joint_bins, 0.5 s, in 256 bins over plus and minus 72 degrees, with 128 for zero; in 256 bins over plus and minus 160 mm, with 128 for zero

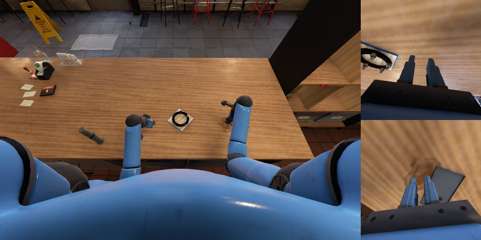R joints 16 12 92 3 -102 104, 502 -323 70, 5 3 -100, 88 -48 3, 19. L joints 3 -7 110 11 -78 -23, 485 195 75, 43 -16 -89, 34 94 0, 28. Torso joints 699. Base. Head 0 62. Camera 95 0 846, 47 0 -88, 0 -100 0

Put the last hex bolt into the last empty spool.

140 140 110 121 127 168 51 128 128 128 128 128 128 77 128 128 128 128 128 128
